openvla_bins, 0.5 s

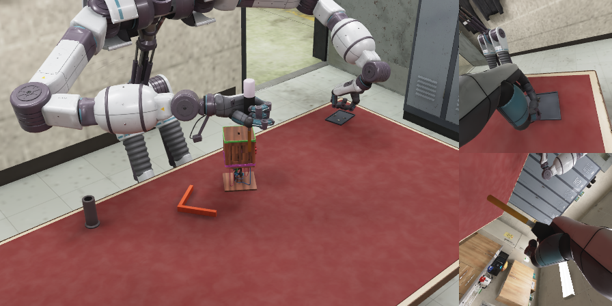R 121 -100 1710, 81 30 -51, 59 -42 69, 0, tips 47 75 129, 29 48 84, 8 48 83. L 473 -178 2502, 6 75 66, 94 18 -29, 0, tips 25 -50 133, 28 -65 136, 9 -54 86. Base. Camera 1180, -2 -86 -51

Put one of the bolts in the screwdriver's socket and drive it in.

128 128 128 128 128 128 0 128 128 128 129 128 128 128 128 128 97 111 55 119 89 95 0 128 128 128 128 128 128 128 128 128 128 128 128
